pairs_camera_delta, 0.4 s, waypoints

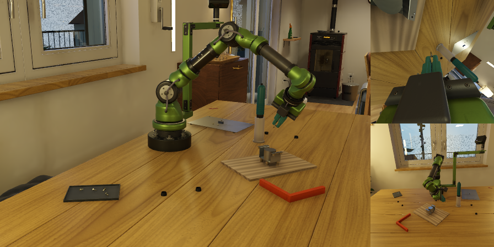R 330 -6 1413, -18 59 78, -76 -59 27, 6. Camera 1244, 1 -97 -26

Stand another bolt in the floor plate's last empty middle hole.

position x=+66 y=-34 z=+139 rotation rx=+8.3 ry=-20.0 rz=-11.3 grip=-6
